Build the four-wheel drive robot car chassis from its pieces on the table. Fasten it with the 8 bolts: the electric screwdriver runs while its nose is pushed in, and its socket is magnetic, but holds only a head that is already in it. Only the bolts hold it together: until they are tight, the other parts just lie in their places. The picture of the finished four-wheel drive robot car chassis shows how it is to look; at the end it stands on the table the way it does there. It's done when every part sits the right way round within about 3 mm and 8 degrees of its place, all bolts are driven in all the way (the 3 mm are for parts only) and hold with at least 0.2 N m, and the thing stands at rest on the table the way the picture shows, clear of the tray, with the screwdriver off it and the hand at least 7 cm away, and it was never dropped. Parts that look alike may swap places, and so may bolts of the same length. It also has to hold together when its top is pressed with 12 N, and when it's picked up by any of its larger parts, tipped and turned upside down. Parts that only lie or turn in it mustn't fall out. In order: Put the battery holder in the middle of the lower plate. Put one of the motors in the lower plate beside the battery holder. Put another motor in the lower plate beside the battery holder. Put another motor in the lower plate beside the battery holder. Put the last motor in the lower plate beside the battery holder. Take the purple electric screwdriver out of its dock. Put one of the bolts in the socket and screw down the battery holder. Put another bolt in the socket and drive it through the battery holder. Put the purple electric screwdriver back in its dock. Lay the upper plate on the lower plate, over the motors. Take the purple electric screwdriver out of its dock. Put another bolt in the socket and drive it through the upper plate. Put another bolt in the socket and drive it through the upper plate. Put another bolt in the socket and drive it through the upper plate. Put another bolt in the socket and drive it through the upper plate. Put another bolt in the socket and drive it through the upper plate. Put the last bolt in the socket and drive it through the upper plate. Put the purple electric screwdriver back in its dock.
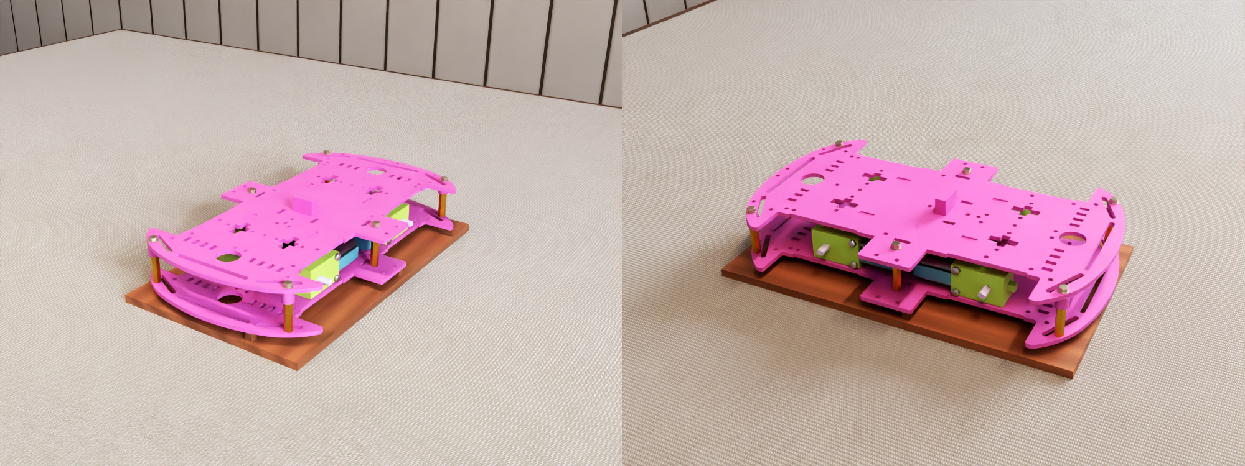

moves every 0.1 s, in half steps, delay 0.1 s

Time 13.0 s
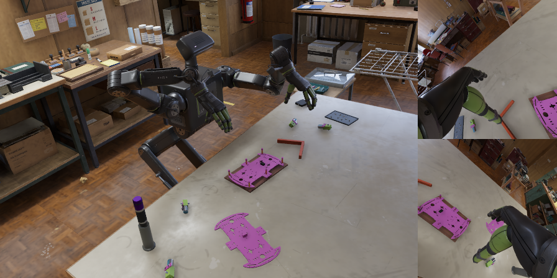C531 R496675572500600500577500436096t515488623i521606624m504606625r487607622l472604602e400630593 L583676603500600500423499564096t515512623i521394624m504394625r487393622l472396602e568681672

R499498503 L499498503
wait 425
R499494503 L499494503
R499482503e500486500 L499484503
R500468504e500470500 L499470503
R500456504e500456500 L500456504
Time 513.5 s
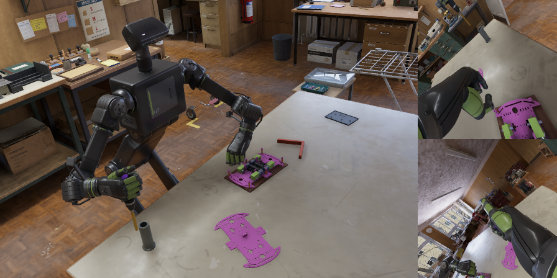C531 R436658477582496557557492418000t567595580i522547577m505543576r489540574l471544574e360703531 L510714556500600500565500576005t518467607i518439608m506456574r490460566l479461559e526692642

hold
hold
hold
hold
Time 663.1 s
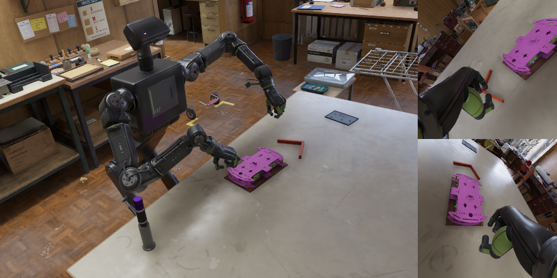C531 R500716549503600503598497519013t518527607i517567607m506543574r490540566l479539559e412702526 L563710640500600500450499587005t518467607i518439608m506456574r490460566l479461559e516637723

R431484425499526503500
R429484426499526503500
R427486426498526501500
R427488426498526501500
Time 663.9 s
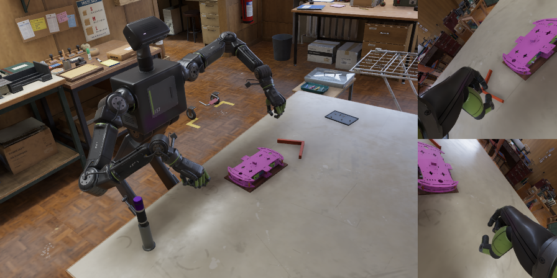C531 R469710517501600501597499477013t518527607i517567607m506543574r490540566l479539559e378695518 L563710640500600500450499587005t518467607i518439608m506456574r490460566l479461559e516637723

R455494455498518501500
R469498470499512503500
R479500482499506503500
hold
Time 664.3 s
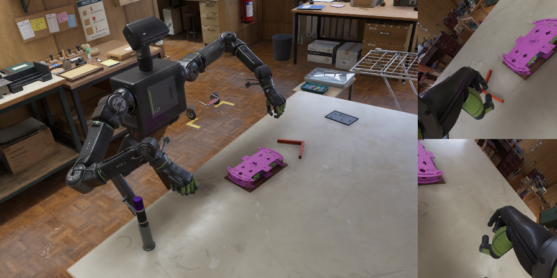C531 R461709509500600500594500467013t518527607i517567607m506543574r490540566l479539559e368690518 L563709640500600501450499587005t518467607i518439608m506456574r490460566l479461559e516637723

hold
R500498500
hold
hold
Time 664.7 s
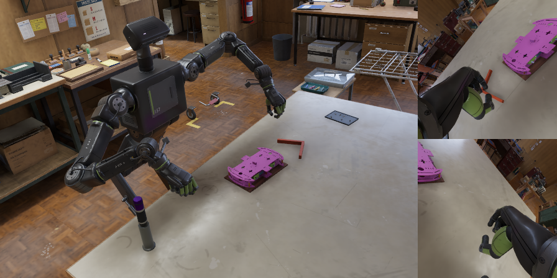C531 R460709508500600500594500466013t518527607i517567607m506543574r490540566l479539559e367689518 L563710640500600501450499587005t518467607i518439608m506456574r490460566l479461559e516637723

Rt505502501i500502500m500501502
Rt527516502i501505500m499503510r500501505l500500501
Rt544534495i502510499m498512521r499507517l498501508
Rt544550482i504509498m498528530r497521531l494510520
Rt523556469i503507498m499532526r497533533l491522525
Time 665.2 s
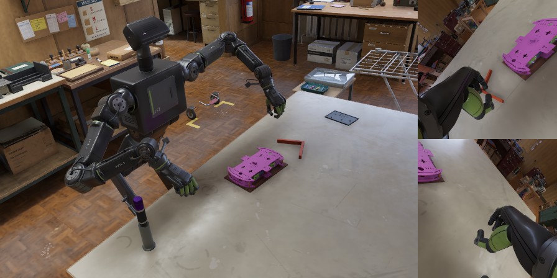C531 R460709508500600500594500466004t542540610i518572607m506546584r490541572l478539561e367689518 L563709640500600501450499587005t518467607i518439608m506456574r490460566l479461559e516637723

Rt504540475i503505499r498530523l489525523
Rt495521486i502503499m501513506l492518512
Rt495507496m500509502r500509503l498510504
Rt498502500l499505501
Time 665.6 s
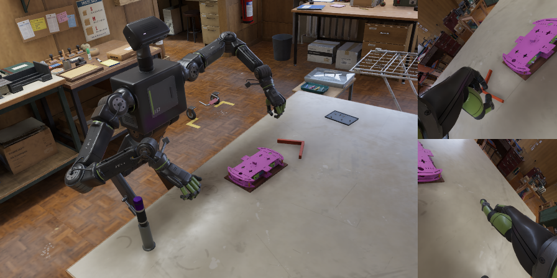C531 R460709508500600500594500466000t568592581i522579605m505577610r487572604l469561588e367689518 L563710640500600501450499587005t518467607i518439608m506456574r490460566l479461559e516637723

Rt499501500l500503501
Rr500501500
hold
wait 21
R495494496502502496500
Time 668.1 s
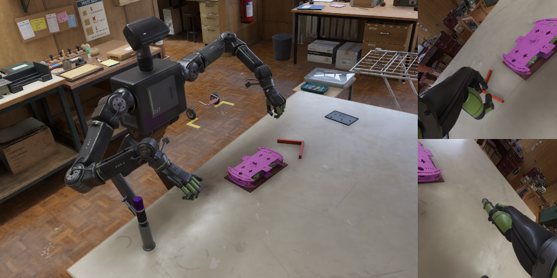C531 R460709508500600500594500466000t564596580i523580605m504584611r487578606l468569591e367689518 L563709640500600501450499587005t518467607i518439608m506456574r490460566l479461559e516637723

R492486491506504494500
R484470479515506490500
R478452469525508484500
R469436456533512477500
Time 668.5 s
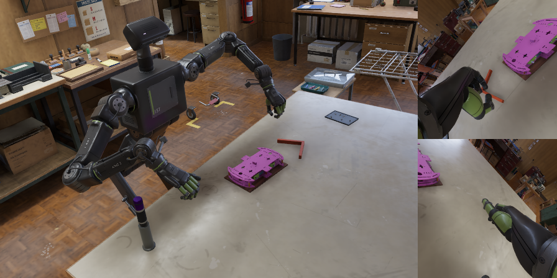C531 R459706506504600506593498463000t564596580i523580605m504584611r487578606l468569591e364688518 L563710640500600501450499587005t518467607i518439608m506456574r490460566l479461559e516637723

R462424444537514472500e467486507
R458422437540516470500
R456428438543516470500
R454440439543516470500
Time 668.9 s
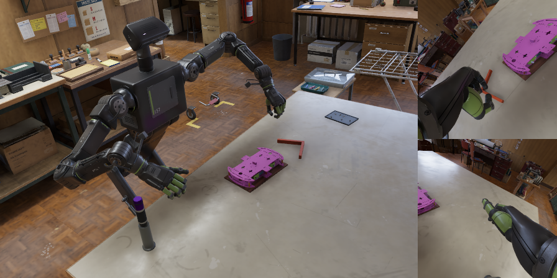C531 R452690495526592530587491452000t564596580i523580605m504584611r487578606l468569591e357684519 L563709640500600500450500587005t518467607i518439608m506456574r490460566l479461559e516637723

R451458438544518469500
R451482441543518468500
R454504446543516468500
R457522447543516468500
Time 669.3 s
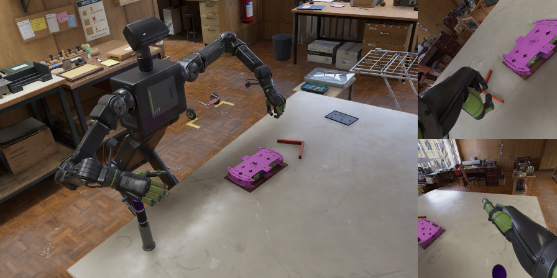C531 R442680482551568552578489438000t564596580i523580605m504584611r487578606l468569591e357688522 L563709640500600501450499587005t518467607i518439608m506456574r490460566l479461559e516637723

R457534444542516469500
R455546444542516466500
R455552444542518466500
R463548460540516470500
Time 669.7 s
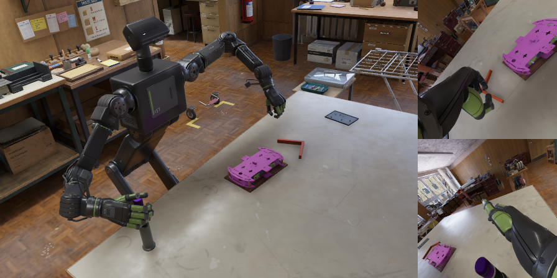C531 R433686470572533561566492426000t564596580i523580605m504584611r487578606l468569591e361698526 L563709640500600501450499587005t518467607i518439608m506456574r490460566l479461559e516637723

R471542481537514472500
R485528514524510482500
R500516545510504494500
R508504550
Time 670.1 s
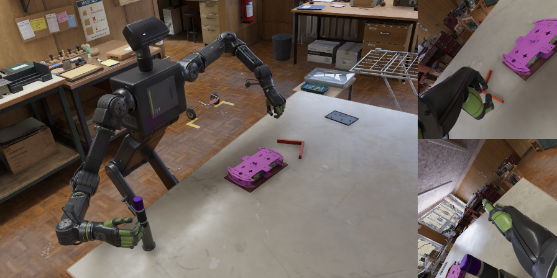C531 R427694464582502558558500418000t564596580i523580605m504584611r487578606l468569591e364705532 L563709639500600501450499587005t518467607i518439608m506456574r490460566l479461559e516637723

R508500535
R505498518
hold
hold
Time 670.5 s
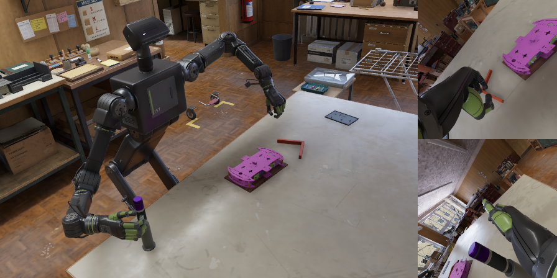C531 R429695473582500557557501418000t564596580i523580605m504584611r487578606l468569591e362710539 L563709640500600501450499587005t518467607i518439608m506456574r490460566l479461559e516637723

hold
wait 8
R501498502
R504498510
R506500520
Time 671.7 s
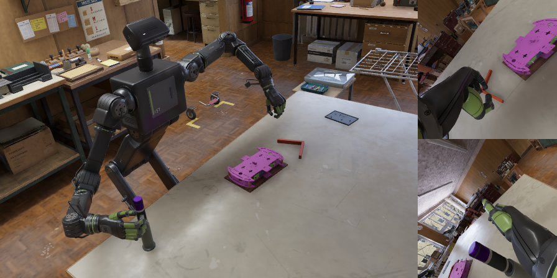C531 R429695473582500557557500418000t564596580i523580605m504584611r487578606l468569591e362710539 L563709640500600501450499587005t518467607i518439608m506456574r490460566l479461559e516637723

R509500532
R511500543499498498500
R513498546
R515496542
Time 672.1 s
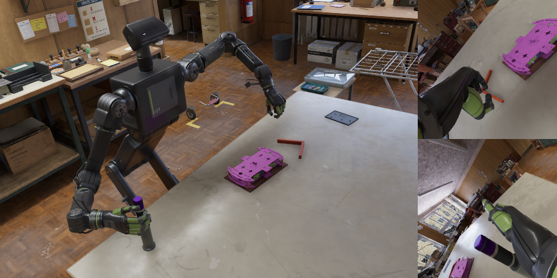C531 R431695480582500558558500418000t564596580i523580605m504584611r487578606l468569591e361713544 L563709640500600501450499587005t518467607i518439608m506456574r490460566l479461559e516637723

R513498535
R508498531
R504498528
R503500527
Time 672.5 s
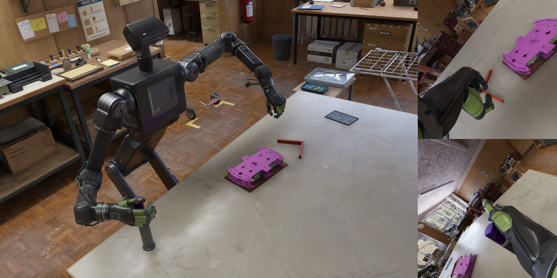C531 R434695488582500558558500418000t564596580i523580605m504584611r487578606l468569591e360716550 L563709640500600501450499587005t518467607i518439608m506456574r490460566l479461559e516637723

R502500522
R501498516
R498500508
R499500503
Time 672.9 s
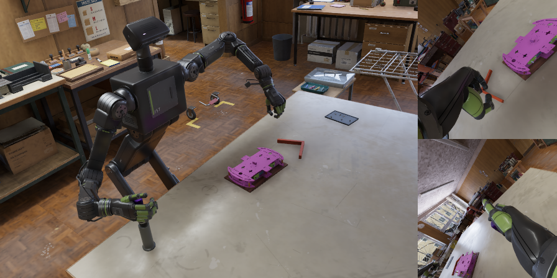C531 R434695493582500558558500418000t564596580i523580605m504584611r487578606l468569591e359717555 L563709640500600501450499587005t518467607i518439608m506456574r490460566l479461559e516637723

hold
Ri500487493m500486492r501487492l501489493
hold
Ri500488492m500486492r500487492l501490493
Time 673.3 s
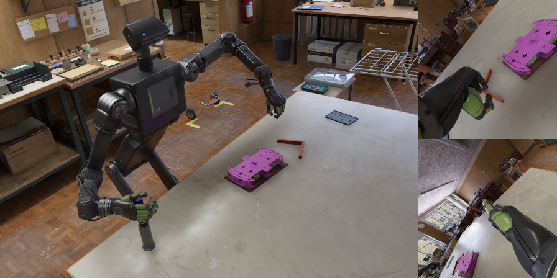C531 R434695494582500558558500418000t564596580i523578603m504581610r487576605l469567590e359717555 L563709640500600501450499587005t518467607i518439608m506456574r490460566l479461559e516637723

Ri500490491m500488490r500489490l501492492
Ri500491491m500490490r500490490l500501501
Ri500492490m501491489r500492489l500502502
Ri500494490m501493489r500493489
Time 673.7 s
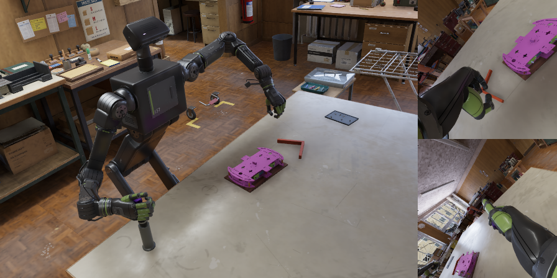C531 R434695494581500558558500419000t565596580i523563593m504564598r488560593l470556582e359717555 L563709640500600501450499587005t518467607i518439608m506456574r490460566l479461559e516637723

Ri500494490m500493489r500494489
Ri500494489m500493488r500495491
Ri500500502m500493488r500501502
Ri500500499m500496492r500500499l500498498
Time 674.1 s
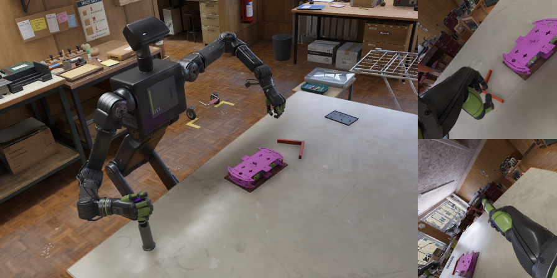C531 R434695494581500558558499419000t565596580i522554581m505554583r488551581l469559585e359717555 L563709640500600501450500587005t518467607i518439608m506456574r490460566l479461559e516637723

Ri500500499m500500499r500500499
Ri500499499m500499499r500499499
Ri500499498m500499498r500499498l501498498
Rl501498498
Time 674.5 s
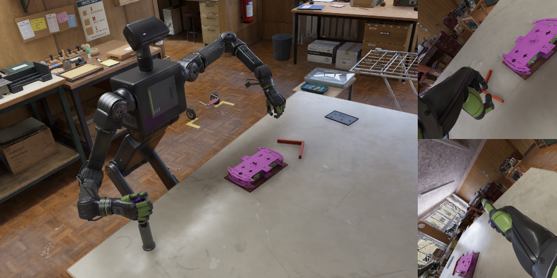C531 R434695494582500558558499418000t565595580i522554581m505552581r488552582l469557583e359717555 L563709640500600501450500587005t518467607i518439608m506456574r490460566l479461559e516637723

Ri500499497r500499497l501498498
Rl500498498
Ri500499497m500499497
Ri500499497r500499498
hold
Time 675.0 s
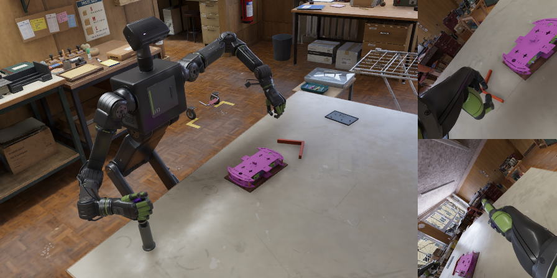C531 R434695494581500558558499419000t565595580i522553581m505551581r488551581l470555581e359717555 L563709640500600501450499587005t518467607i518439608m506456574r490460566l479461559e516637723

Ri500499497m500499497
Rr500499498
hold
Ri500499497
Rm500499497r500499497
hold
Ri500499497
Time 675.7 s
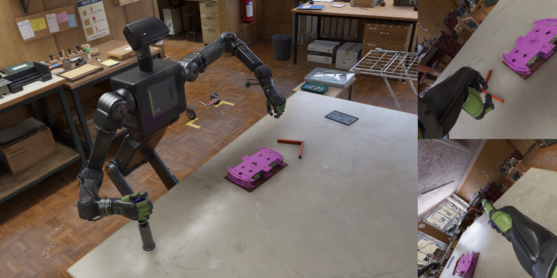C531 R434695494581500558558499419000t565595580i522552580m505551581r488550581l470555581e359717555 L563709640500600501450499587005t518467607i518439608m506456574r490460566l479461559e516637723

hold
R496498498l500499499
R496492498503500501500i500499497m500499497
R499480498
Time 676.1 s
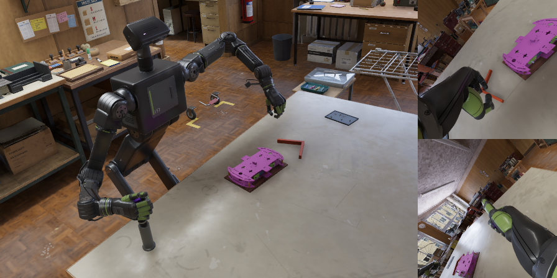C531 R434694494581500558558500419000t565595580i522552580m505550580r488550580l470554581e359717555 L563710640500600501450499587005t518467607i518439608m506456574r490460566l479461559e516637723

R501462497502500499500i500499497r500499498
R501446497m500499497r500499498l500499499
R501430502i500499497
R500418504r500499497
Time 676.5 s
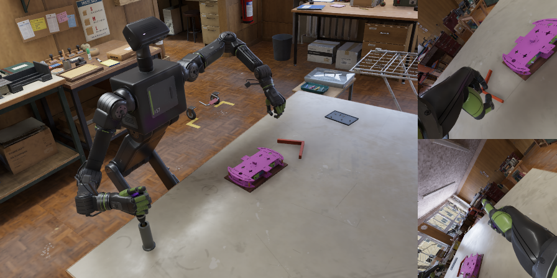C531 R435686493581498558558500419000t565595580i522551580m505550580r488549580l470554580e358716553 L563709640500600501451499587005t518467607i518439608m506456574r490460566l479461559e516637723

R502414503m500499497
R502416503i500499497
R502422503r500499497
R499430503m500499497l500499499
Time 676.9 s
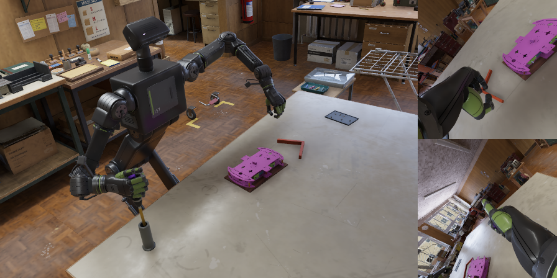C531 R435668494581498558558500419000t566595580i522550579m505549580r488548579l470553580e355711546 L563709640500600501450499587005t518467607i518439608m506456574r490460566l479461559e516637723

R499448503
R500468500m500499496r500499497e490482485
R501482497
Ri500499497l501499499
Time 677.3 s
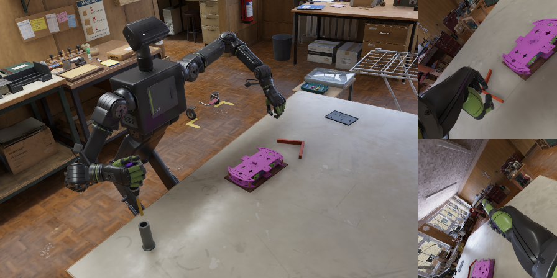C531 R435658494581498558558500419000t566595580i522550579m505548579r488547579l470552580e353706541 L563709640500600501450499587005t518467607i518439608m506456574r490460566l479461559e516637723

Rr500499497
R499498503
Ri500499496l500499499
hold
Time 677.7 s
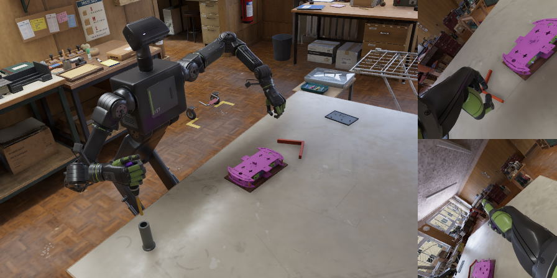C531 R435658494581498558558500419000t566595580i522549579m505548579r488547578l471552579e353705540 L563709640500600501450499587005t518467607i518439608m506456574r490460566l479461559e516637723

Rr500499497
Rm500499496l500499499
hold
hold
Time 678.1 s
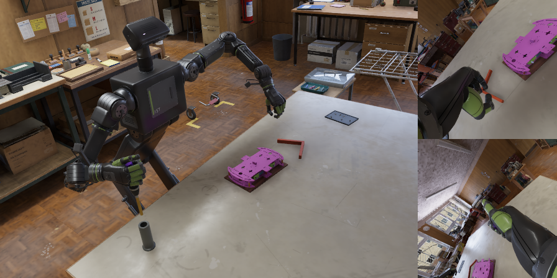C531 R435658494581498558558500419000t566595580i522549579m505547579r488546578l471551579e353705540 L563709640500600501450499587005t518467607i518439608m506456574r490460566l479461559e516637723

Rl500499499
hold
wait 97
B500502500
B501508500
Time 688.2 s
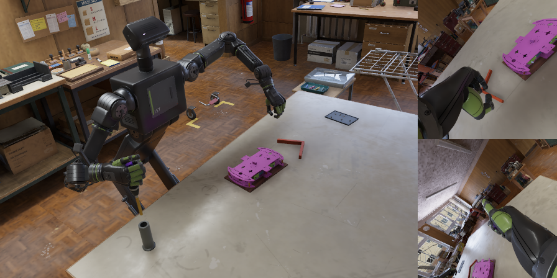C531 R435658494581498558558500419000t566595580i522549579m505547578r488546578l471550579e353706540 L563709640500600501450499587005t518467607i518439608m506456574r490460566l479461559e516637723

B502518500
B503529500
R508494509r500499497 B505538499
B506545499
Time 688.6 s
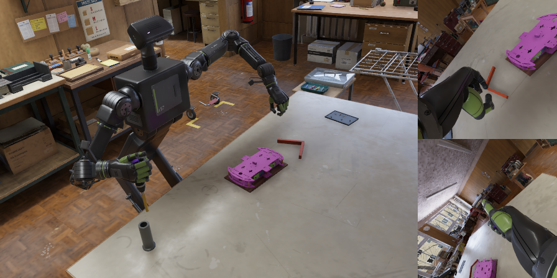C531 R440658498581497558558500419000t566595580i522549579m505547578r488546578l471550579e358705545 L567709644500600501450499587005t518467607i518439608m506456574r490460566l479461559e521637728

B506551499
B506557500
B507560499
B507562499
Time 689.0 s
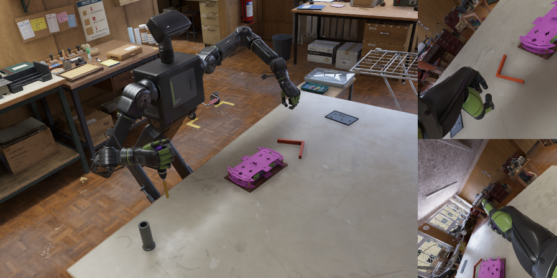C531 R459658516581498558558500419000t566595580i522549579m505547578r488545578l471550579e374705561 L587709662500600501451499587005t518467607i518439608m506456574r490460566l479461559e538637743

B507561499
B507560500
B506556500
B506551499
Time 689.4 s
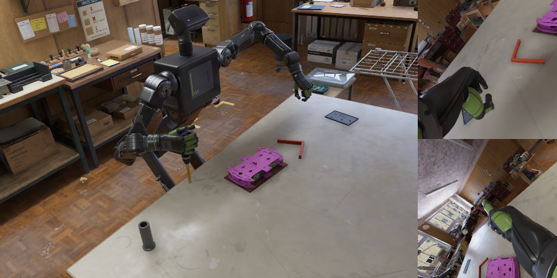C531 R479658535582498558558500418000t566595580i522549579m505547578r488545578l471550579e394706579 L607710680500600501451499587005t518467607i518439608m506456574r490460566l479461559e558637761

B505544499
B504536499
B503527500
B502517500
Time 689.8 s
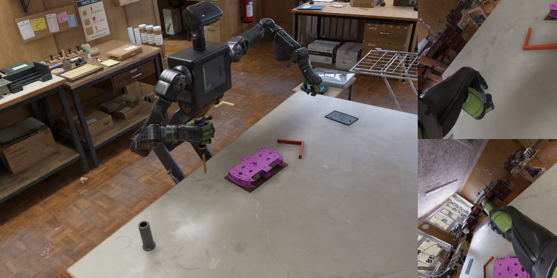C531 R491658547582498558558500418000t566595580i522549579m505547578r488545578l471550579e408706593 L620710692500600500451500587005t518467607i518439608m506456574r490460566l479461559e573637775

B501507500
hold
hold
hold
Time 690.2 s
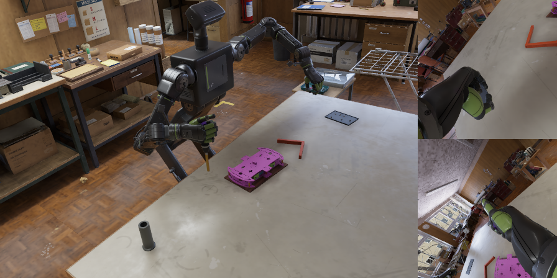C531 R494658550582498558558500418000t566595580i522549579m505547578r488545578l471550579e412706596 L622709694500600501451499587005t518467607i518439608m506456574r490460566l479461559e576637778

hold
hold
hold
hold
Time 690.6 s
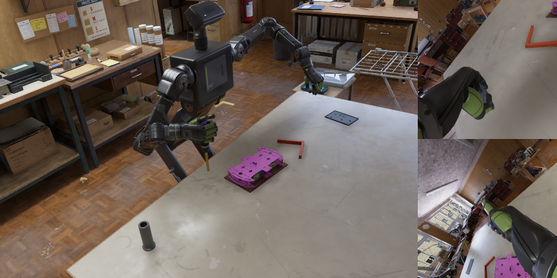C531 R494658550582498558558500418000t566595580i522549579m505547578r488545578l471550579e412706596 L622709694500600501451499587005t518467607i518439608m506456574r490460566l479461559e576637778

hold
hold
hold
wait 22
L504500500500496500500
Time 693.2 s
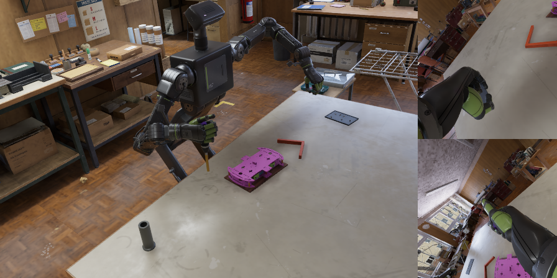C531 R494658549582498558558500418000t566595580i522549579m505547578r488545578l471550579e412706596 L622709694500600501451499587005t518467607i518439608m506456574r490460566l479461559e576637778

L513502499498492501500
L525508494497484502500
L537514488496476500500
L555520486494464502500e504664488
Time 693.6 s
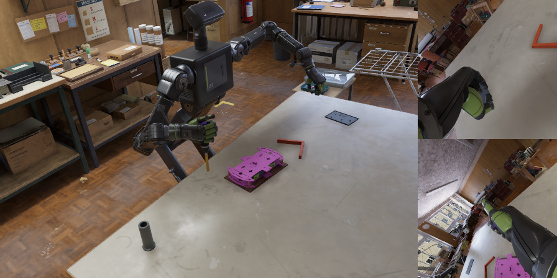C531 R494658549582498558558500418000t566595580i522549579m505547578r488545578l471550579e412705596 L626711693499600499443500582005t518467607i518439608m506456574r490460566l479461559e577642778

L567524486492454503500
L576524478492450503500
L581524475492450503500
L581524475492448503500
